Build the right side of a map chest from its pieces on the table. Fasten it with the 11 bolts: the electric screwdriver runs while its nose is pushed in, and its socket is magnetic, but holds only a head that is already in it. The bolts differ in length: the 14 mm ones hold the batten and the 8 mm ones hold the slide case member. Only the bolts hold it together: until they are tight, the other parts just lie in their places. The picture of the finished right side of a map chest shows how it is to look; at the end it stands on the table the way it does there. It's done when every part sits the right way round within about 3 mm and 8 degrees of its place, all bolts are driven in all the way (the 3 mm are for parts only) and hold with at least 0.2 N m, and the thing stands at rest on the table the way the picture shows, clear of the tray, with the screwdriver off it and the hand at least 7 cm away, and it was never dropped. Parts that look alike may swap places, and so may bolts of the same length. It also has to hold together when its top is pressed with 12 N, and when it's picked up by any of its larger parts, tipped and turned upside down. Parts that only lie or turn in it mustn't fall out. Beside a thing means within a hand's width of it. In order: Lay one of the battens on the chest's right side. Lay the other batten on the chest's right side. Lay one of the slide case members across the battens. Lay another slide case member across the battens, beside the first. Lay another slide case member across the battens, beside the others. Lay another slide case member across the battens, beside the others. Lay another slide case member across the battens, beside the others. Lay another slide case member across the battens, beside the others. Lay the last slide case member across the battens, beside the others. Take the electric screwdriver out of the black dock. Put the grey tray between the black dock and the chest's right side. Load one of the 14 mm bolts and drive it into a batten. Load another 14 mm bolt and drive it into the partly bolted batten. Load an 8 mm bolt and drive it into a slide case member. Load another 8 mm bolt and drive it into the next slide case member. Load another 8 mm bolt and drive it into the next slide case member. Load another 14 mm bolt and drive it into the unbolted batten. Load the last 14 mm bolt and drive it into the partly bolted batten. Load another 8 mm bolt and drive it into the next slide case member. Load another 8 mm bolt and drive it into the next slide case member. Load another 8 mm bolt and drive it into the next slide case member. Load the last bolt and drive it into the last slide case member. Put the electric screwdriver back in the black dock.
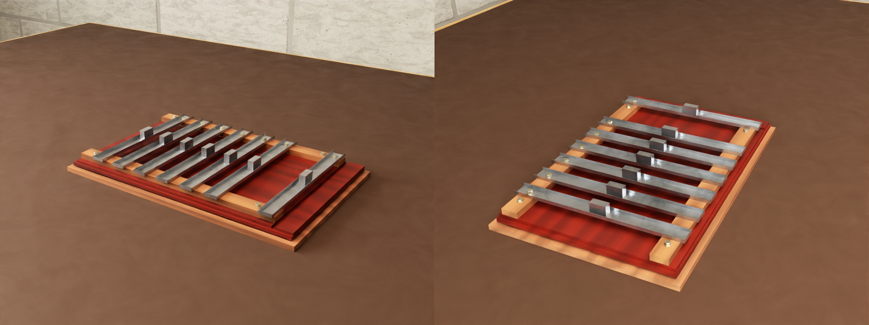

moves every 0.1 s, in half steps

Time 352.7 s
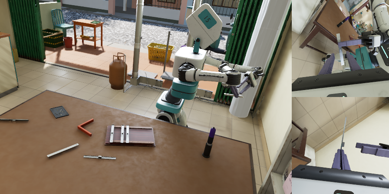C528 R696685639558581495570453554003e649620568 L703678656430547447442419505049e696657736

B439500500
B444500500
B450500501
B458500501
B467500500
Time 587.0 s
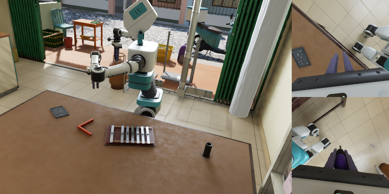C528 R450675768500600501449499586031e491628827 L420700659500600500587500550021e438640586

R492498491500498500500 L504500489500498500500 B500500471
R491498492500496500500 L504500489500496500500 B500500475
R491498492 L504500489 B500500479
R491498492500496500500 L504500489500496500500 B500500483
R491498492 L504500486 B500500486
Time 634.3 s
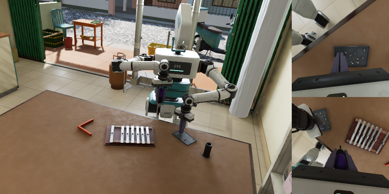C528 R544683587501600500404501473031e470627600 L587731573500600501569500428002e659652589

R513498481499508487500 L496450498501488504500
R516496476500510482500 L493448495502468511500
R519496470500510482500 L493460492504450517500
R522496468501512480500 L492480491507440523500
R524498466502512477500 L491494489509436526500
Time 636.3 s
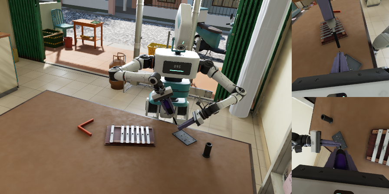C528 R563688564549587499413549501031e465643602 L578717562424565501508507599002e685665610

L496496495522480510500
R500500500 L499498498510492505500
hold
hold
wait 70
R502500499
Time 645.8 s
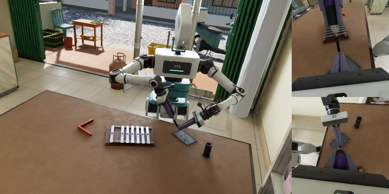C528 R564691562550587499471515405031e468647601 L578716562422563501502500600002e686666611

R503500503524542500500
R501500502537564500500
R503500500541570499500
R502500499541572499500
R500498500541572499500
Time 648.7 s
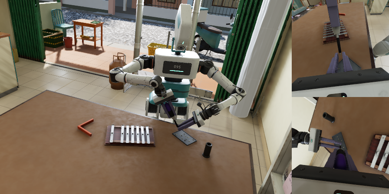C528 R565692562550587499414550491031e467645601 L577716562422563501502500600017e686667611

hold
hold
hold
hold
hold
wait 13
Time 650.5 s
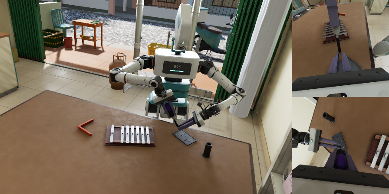C528 R565692562550587499414550491031e467645601 L578716562422563501502500600012e686667611

hold
hold
hold
hold
hold
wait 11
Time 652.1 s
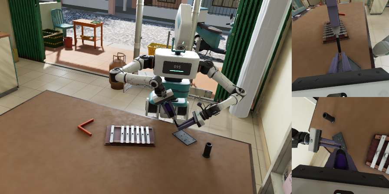C528 R565692562550587499414550491031e467645601 L578716562422563501502500600012e686667611

hold
hold
hold
hold
hold
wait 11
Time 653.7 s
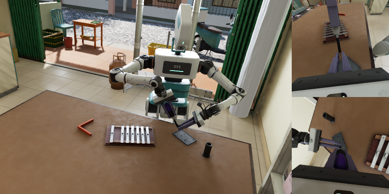C528 R565692562550587499414550491031e467645601 L578716562422563501502500600012e686667611

hold
R493486501 L503498500
R483470502 L507494499
R458466494495494504500 L511494498493506495500
R429478482492484509500 L514500498484514488500
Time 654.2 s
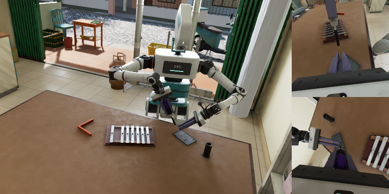C528 R560687562549587499413548488031e465643603 L579715562423564501503502600012e686666611

R406490471489476515500 L513508499477522480500
R396500469486470517500 L509516498472528474500
R392506467486470517500 L509520498469532471500
R389508467487470519500 L509518498471534470503
R392506467489468520500 L506518498474536470500
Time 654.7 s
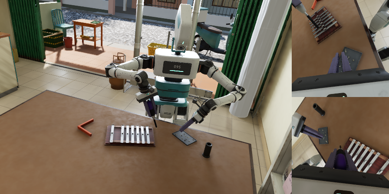C528 R529688553533594500415530457031e459640608 L582720561443582501537524590012e682661605

R395504464489466520500e489484509 L507516499475538471500e468476467
R396506463490466519500 L507516499478538472496
R395508464492466518500 L509516498479540470495
R393508463493466519500 L509516498482542470500
R392506461493466519500 L509516498485542471505
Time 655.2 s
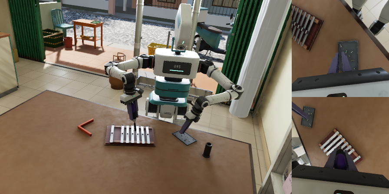C528 R499690543516599501429512430031e457637609 L584724561468595501574525563010e673656597

R392506461493466519500 L508516501488542471500
R392508461496466520500 L507514499488542471500
R403512465497468518500 L507514499492540473500
R418520473497474515500 L510514499495536476500
R446526483496484511500 L508510501497530479500
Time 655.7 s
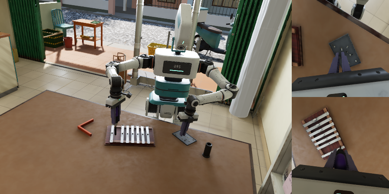C528 R473694535501600501451501413031e460636607 L586728561493600501595507529010e661652590

R478528493498492507500 L507508499498524483500
R499520498500498503500 L504504499498516489500
hold
L500500500
R500498500
hold
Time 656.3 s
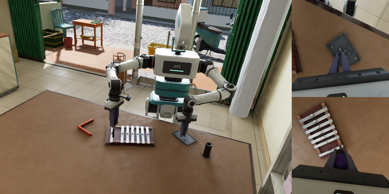C528 R472698534499600500452500412031e460638607 L587729560500600500598500520010e656651588

hold
hold
hold
hold
hold
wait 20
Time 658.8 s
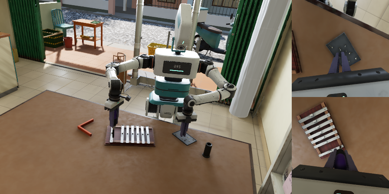C528 R472698534499600500452500412031e460638607 L587729560500600500598500520010e656651588

hold
hold
hold
hold
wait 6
R504504499
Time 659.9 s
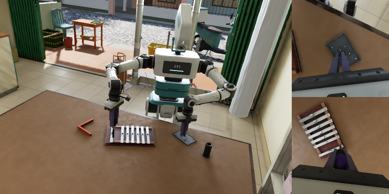C528 R472698534499600500452500412031e460638607 L587729560500600500598500520010e656651588

R507508496
R507512496
R504512499
R501510502
R500506500
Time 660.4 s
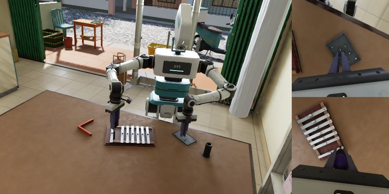C528 R474701533499600500452500412031e460639607 L587729560500600500598500520010e656651588

R500504500
hold
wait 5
R501500502
R501502502
R500504500
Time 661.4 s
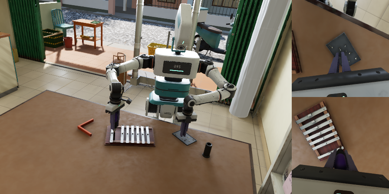C528 R474702534499600500452500412031e460640607 L587729560500600500598500520010e656651588

R498504501
R500506503
hold
hold
hold
hold
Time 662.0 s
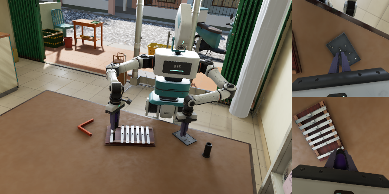C528 R474703534499600500452499412031e460640607 L587729560500600500598500520010e656651588

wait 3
R500502500
R497502497503500497500
R496502493509500498500
R501502492508500501500
R509500498505500509500
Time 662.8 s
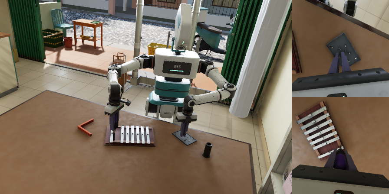C528 R474703532499600505452504412031e464639603 L587729560500600500598500520010e656651588

R512500505496500514500
R509500513488500510500
R499500517483500499500
R491500514487500488500
R485500507496500483500
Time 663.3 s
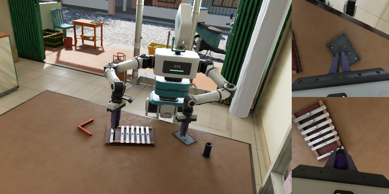C528 R474703535499600493452493413031e456640611 L587729560500600500598500520010e656651588

R485500497506498482500
R488502489512498490500
R499502487516500500500
R506500492511500509500
R508500501502500511500
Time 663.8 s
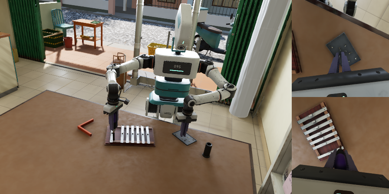C528 R473703533502600502452503412031e461640606 L587729560500600500598500520010e656651588

R505500506495500507500
R502500506497500503500
hold
hold
hold
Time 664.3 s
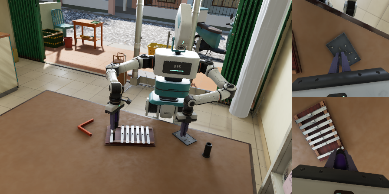C528 R473703534500600500452500412031e460640607 L587729560500600500598500520010e656651588

R498500501500500500500
R498502501
R500504503
R500508503
R501514504
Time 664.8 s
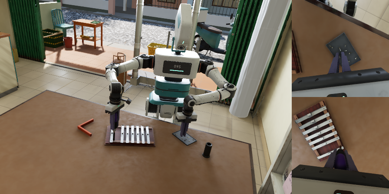C528 R473703534500600499452499412031e459640608 L587729560500600500598500520010e656651588

R501516504
hold
hold
hold
hold
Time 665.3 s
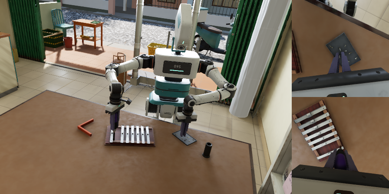C528 R473704534499600498452498412031e459640608 L587729560500600500598500520010e656651588

hold
R501512502
hold
hold
R501512504
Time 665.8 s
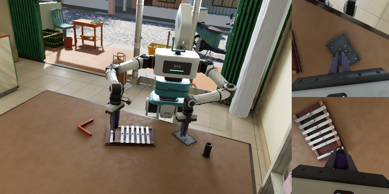C528 R473704534499600499452498412031e459640608 L587729560500600500598500520010e656651588

hold
hold
hold
hold
hold
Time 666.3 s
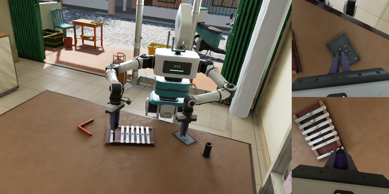C528 R473704534499600498452498412031e459640608 L587729560500600500598500520010e656651588

hold
hold
R501514502
hold
hold
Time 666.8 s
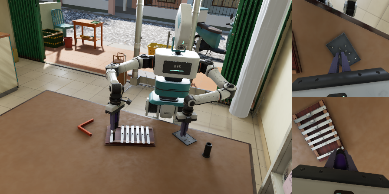C528 R473704534499600499452498412031e459640608 L587729560500600500598500520010e656651588

R500512503
R501504502
R500498500
hold
hold
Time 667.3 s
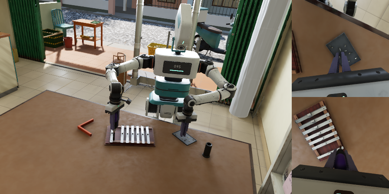C528 R473703534500600499452499412031e459640608 L587729560500600500598500520010e656651588

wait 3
R501504502
R501500502
R501494502
R500486500
R500478500
R497474500
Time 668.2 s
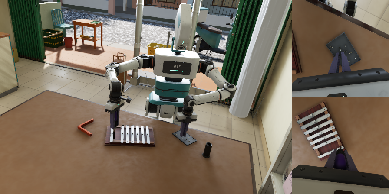C528 R473700534500600500452500412031e460639607 L587729560500600500598500520010e656651588

R491472502
R493480504
R497490503
R500498500
hold
hold
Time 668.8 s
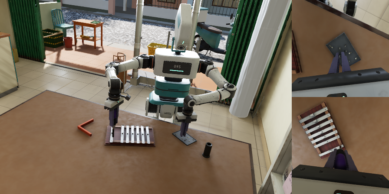C528 R472697534500600500452500412031e459638608 L587729560500600500598500520010e656651588

hold
hold
hold
hold
hold
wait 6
